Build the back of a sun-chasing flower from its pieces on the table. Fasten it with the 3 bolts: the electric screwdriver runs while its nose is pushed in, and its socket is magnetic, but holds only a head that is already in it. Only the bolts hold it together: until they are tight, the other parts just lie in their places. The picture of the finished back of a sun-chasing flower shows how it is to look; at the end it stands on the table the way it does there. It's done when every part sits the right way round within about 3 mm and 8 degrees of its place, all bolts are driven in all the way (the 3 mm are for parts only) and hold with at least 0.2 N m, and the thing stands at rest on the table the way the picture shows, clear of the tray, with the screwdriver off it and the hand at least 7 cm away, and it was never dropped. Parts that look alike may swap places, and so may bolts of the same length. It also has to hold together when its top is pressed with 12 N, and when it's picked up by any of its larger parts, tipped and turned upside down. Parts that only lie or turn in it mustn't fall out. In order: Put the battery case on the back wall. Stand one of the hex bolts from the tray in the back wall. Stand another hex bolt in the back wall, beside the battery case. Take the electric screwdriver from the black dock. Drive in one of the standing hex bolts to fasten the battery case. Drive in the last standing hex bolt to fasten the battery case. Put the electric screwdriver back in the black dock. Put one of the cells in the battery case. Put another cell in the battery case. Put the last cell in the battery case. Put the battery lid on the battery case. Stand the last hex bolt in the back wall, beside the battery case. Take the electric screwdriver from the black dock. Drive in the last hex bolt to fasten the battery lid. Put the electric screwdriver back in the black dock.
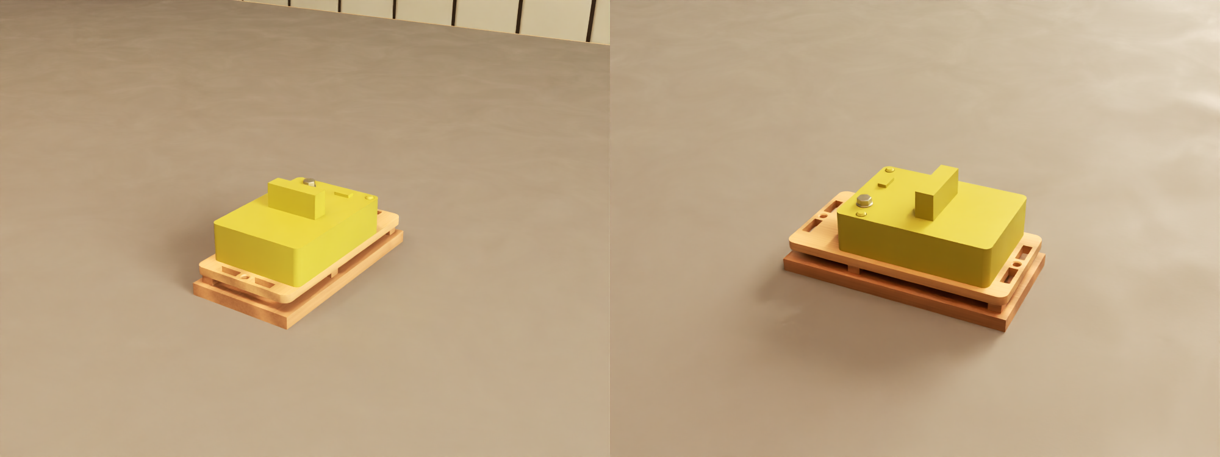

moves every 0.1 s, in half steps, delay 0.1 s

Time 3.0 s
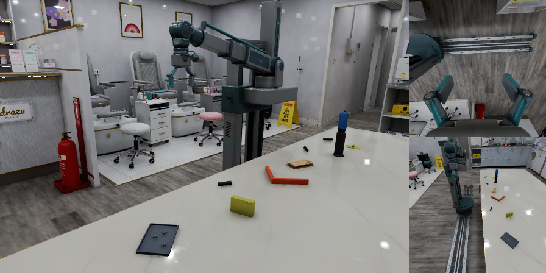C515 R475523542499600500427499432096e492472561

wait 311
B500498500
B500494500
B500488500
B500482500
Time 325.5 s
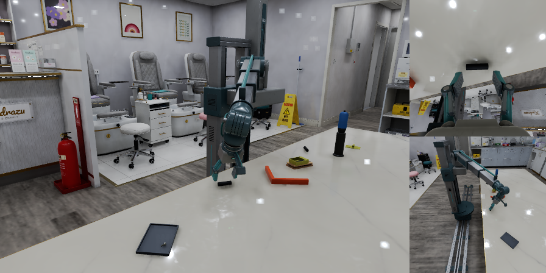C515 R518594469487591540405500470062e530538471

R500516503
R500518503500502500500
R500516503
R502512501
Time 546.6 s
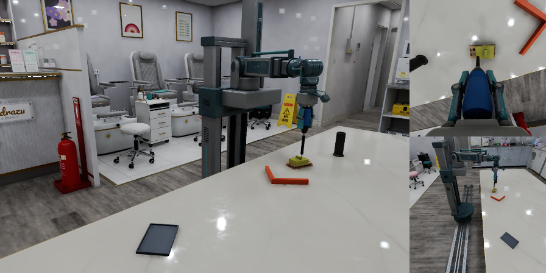C515 R604560522500600500409500459036e596503546

R499506502
R499506502
R500506500
R500506500
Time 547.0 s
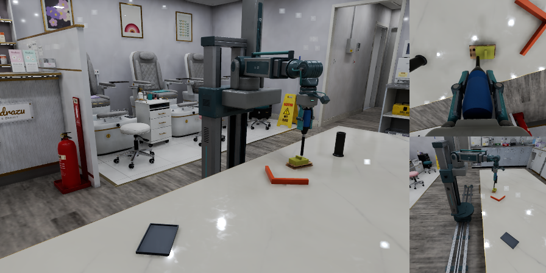C515 R604561522500600500409500459036e596504546

R500506500
R500506500
R500498500
hold
hold
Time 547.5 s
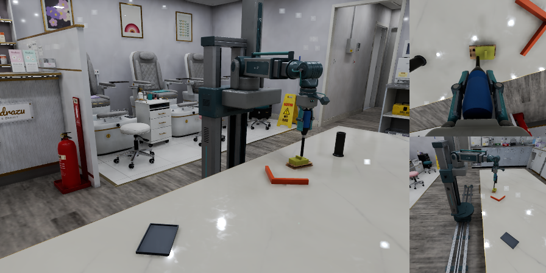C515 R604562522500600500409500459036e596505546

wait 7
R500502500
R500508500
R500514500
R500520500
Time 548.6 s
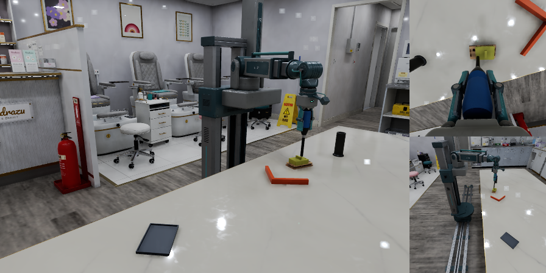C515 R604562522500600500409500459036e596505546

R500520500
R500522500
R501524498
hold
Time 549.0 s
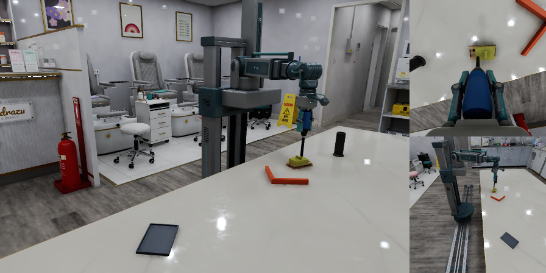C515 R604563522500600499409500459036e596506546

R501526498
hold
hold
R501524498
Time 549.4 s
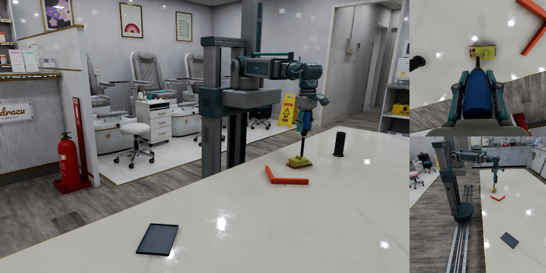C515 R604563522500600499409500459036e596506546

hold
hold
hold
hold
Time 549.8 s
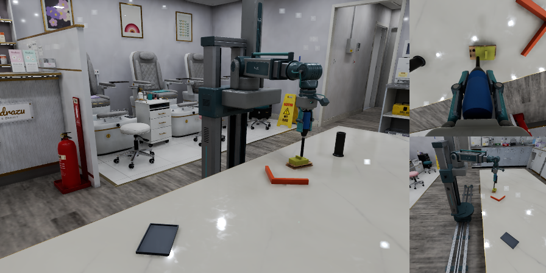C515 R604563522500600499409500459036e596506546

hold
hold
hold
R501522498
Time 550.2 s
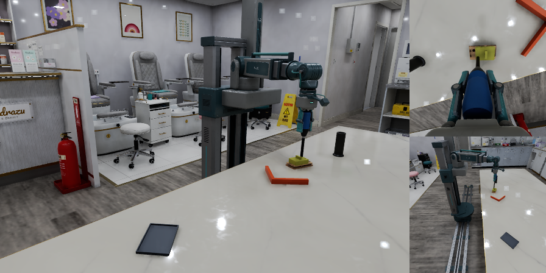C515 R604564522500600499409500459036e596506546

hold
R501522498
hold
R501522498
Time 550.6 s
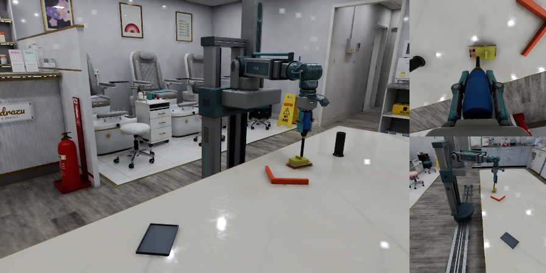C515 R604564522500600499409500459036e596506546

hold
R501524498
hold
hold
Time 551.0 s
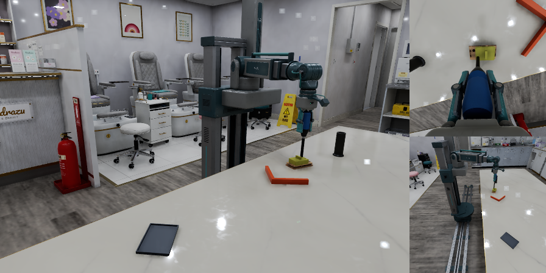C515 R604564522500600499409500459036e596507546

hold
R500524500
hold
hold
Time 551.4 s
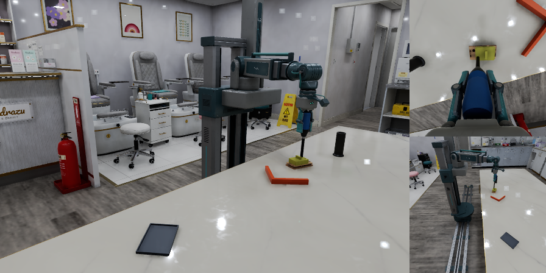C515 R604564522500600499409500458036e596507546

R501524498
hold
hold
hold
R501526498
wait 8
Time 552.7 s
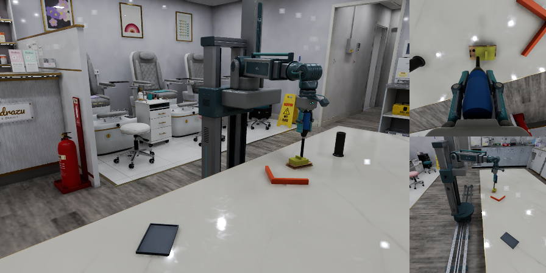C515 R604564522500600499409500459036e596507546

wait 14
R501520498
R501514498
R498504499501500498500
R497496498502500497500
R489492494505500491500
R479492491508500483500
